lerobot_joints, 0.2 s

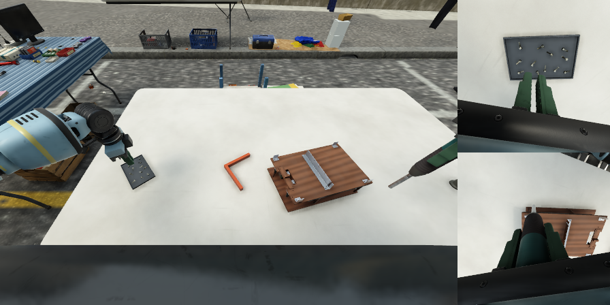R joints 86 85 -49 110 -86 106 -6, 383 -486 306, 0 0 -100, -50 86 0, 33. L joints 89 55 -81 85 79 -81 -35, 524 379 94, 0 0 -100, 91 42 0, 8. Torso joints 455. Base. Camera 159 0 604, 62 0 -78, 0 -100 0
{"right_j1.pos": 85.6, "right_j2.pos": 84.8, "right_j3.pos": -49.0, "right_j4.pos": 109.6, "right_j5.pos": -86.3, "right_j6.pos": 105.8, "right_j7.pos": -5.6, "right_grip.pos": 30, "left_j1.pos": 89.0, "left_j2.pos": 54.9, "left_j3.pos": -80.8, "left_j4.pos": 85.5, "left_j5.pos": 78.5, "left_j6.pos": -80.5, "left_j7.pos": -35.1, "left_grip.pos": 8, "t1.pos": 455.5, "forward.pos": 0.0, "left.pos": 0.0, "turn_left.pos": 0.0}

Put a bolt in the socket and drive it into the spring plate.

{"right_j1.pos": 85.7, "right_j2.pos": 84.8, "right_j3.pos": -49.0, "right_j4.pos": 109.6, "right_j5.pos": -86.3, "right_j6.pos": 106.0, "right_j7.pos": -5.7, "right_grip.pos": 1, "left_j1.pos": 87.9, "left_j2.pos": 55.9, "left_j3.pos": -81.2, "left_j4.pos": 85.1, "left_j5.pos": 78.4, "left_j6.pos": -79.1, "left_j7.pos": -53.4, "left_grip.pos": 8, "t1.pos": 455.6, "forward.pos": 0.1, "left.pos": -0.2, "turn_left.pos": 0.0}
